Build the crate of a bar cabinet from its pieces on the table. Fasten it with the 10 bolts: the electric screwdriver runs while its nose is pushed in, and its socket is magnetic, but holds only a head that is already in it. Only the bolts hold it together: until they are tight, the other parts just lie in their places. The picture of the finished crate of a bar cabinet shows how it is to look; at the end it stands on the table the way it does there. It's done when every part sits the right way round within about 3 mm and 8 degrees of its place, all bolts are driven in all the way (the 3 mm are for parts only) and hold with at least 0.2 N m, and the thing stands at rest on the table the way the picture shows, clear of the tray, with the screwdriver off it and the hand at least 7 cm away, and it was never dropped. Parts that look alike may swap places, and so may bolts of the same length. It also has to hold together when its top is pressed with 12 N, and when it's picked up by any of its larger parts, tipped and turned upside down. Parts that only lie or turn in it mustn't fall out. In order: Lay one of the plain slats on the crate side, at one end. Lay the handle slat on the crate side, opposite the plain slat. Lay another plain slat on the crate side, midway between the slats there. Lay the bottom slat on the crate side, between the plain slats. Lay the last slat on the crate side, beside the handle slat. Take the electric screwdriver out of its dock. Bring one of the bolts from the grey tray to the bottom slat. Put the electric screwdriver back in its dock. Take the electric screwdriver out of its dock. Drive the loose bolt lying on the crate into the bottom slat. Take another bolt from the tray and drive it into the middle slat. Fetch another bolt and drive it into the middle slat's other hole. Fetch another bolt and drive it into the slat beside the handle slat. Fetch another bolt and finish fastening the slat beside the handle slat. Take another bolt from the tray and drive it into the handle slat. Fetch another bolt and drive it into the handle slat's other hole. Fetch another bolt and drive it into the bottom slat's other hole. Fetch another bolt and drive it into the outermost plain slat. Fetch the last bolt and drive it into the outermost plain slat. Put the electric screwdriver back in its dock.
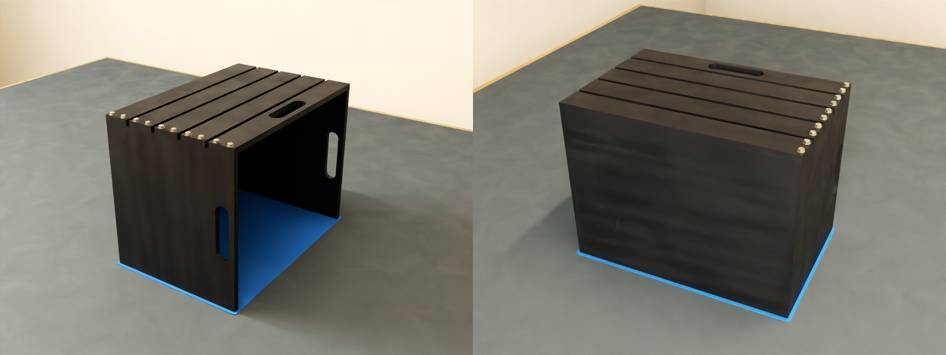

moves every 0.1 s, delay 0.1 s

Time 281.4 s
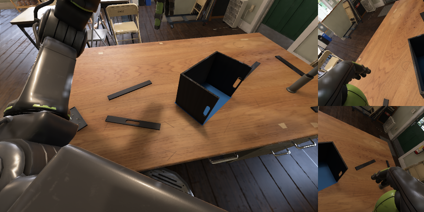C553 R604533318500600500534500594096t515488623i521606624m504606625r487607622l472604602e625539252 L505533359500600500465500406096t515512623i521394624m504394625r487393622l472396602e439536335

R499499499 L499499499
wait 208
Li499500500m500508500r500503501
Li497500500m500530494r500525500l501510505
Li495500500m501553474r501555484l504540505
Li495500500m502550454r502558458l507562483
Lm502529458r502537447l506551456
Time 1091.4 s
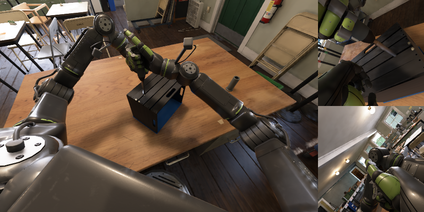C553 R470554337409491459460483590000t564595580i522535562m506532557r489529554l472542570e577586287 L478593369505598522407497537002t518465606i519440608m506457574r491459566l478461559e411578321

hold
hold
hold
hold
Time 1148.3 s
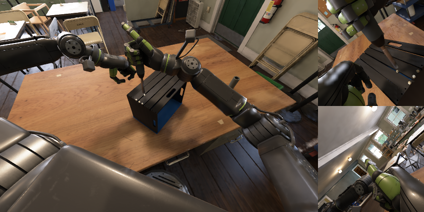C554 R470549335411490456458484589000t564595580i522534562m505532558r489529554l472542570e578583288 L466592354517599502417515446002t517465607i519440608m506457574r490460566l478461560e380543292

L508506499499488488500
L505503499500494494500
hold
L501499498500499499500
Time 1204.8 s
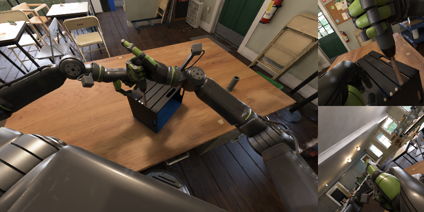C553 R474553319419491441443484581000t564595580i522534562m506532558r489529554l472542570e583588284 L474595341537593494422528444002t517465607i519440608m506457574r490460566l478461560e378568285

hold
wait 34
R501501499 L498498501501498500500
R501503498 L494495507502496499500
R501505498499500500500 L487491515504493499500
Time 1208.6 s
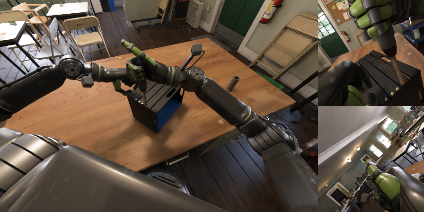C553 R474553319419491442443484581000t564595580i522534562m506532558r489529554l472542570e583588284 L473595342537593496423529443002t517465607i519440608m506457574r490460566l478461560e378568284

R502505499499500501500 L479487524507488498500
L473485529510484498500
R501504499 L469484532511482498500
Rr499503496 L466485531510481498500
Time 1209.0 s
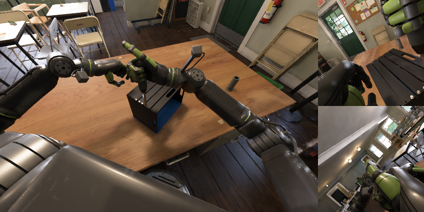C553 R475554319419490442443483581000t564595580i522534562m506532558r489529554l472542570e583589283 L463589354539591514436538433002t517465607i519440608m506457574r490460566l478461560e379576280

L462488527508481497500
L457491523507480497500i499501500
L454493520506480497500e504518482
L452493517505479497500i500501500
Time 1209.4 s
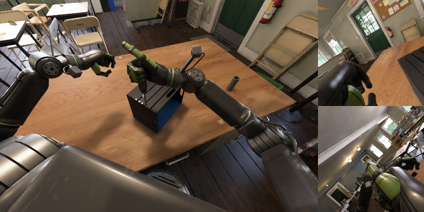C553 R475554319419490442443483581000t564595580i522534562m506532558r489529554l472542570e583589283 L445585366537586535459548423002t517465607i518440608m506457574r490460566l478461560e381585274

L451493514504479497500
R501503500 L451496511504479497500
L451501506503480497500
L450505501501480497500
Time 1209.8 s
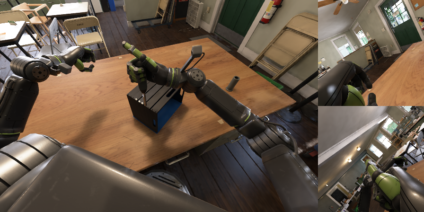C553 R475554319419491442443483581000t564595580i522534562m506532558r489529554l472542570e584589283 L427583372529583548483554418002t517465607i518441608m506457574r490460566l478461560e384592267

L449509497500480497500
L450510494500480497500
L451511493499480496500
L452511492499480496500
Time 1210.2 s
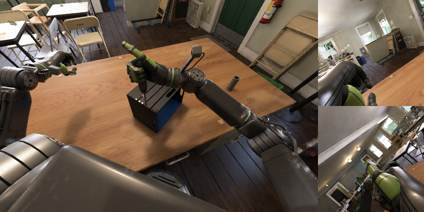C553 R475554319419490442443483581000t564595580i522534562m506532558r489529554l472542570e584589283 L401587372517581556514555417002t517465607i518441608m506457574r490460566l478461560e388600261

R501503500 L453512490499480496500e509511489
L455515485498481496500
L459519477497482496500
R501504499 L462521472497482497500
